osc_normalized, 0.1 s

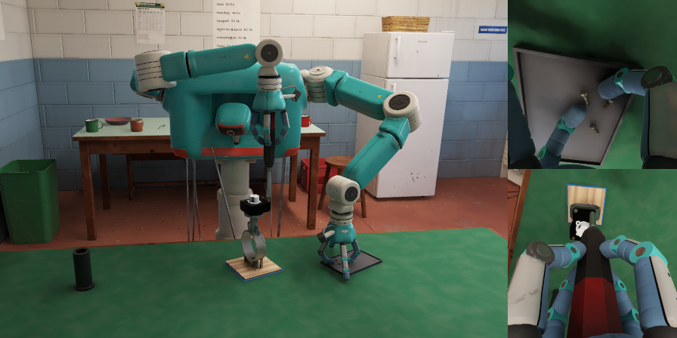R 407 69 352, 1 2 -100, 97 -25 0, 21, tips 0 -17 123, 18 0 122, 0 18 123, -16 0 123. L 409 268 2, 1 0 -100, -5 -100 -1, 20, tips 0 17 111, 96 0 109, 0 -17 111, -96 0 108. Base. Camera 1522 -62 587, -96 8 -27, 8 100 1

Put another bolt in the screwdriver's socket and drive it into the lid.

[0.000, 0.000, 0.000, 0.000, 0.000, 0.000, 0.90, 0.000, 0.000, 0.000, 0.000, 0.000, 0.000, 0.000, 0.000, 0.000, 0.000, 0.000, -0.006, 0.000, 0.000, 0.000, 0.000, 0.000, 0.000, 0.87, 0.000, -0.007, -0.002, -0.019, 0.000, 0.012, 0.000, 0.007, -0.008, 0.000, 0.000, 0.000, 0.000, 0.000, 0.000]
